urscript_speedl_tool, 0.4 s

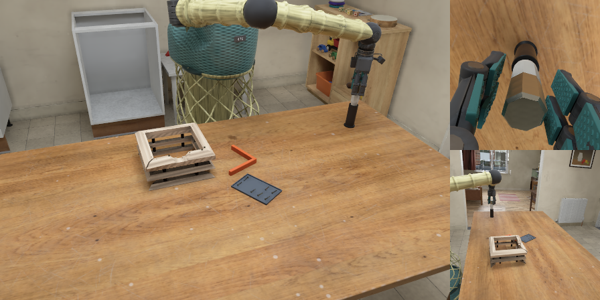R 571 637 1489, 1 100 1, -24 1 -97, 50. Base. Camera 816, 1 54 84, 100 -1 0

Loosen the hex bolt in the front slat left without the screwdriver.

speedl(in_tool([-0.011, 0.012, -0.173, 0.00, 0.01, 0.04]), a=5)
rq_move(133)
set_base([0.000, 0.000, 0.000])
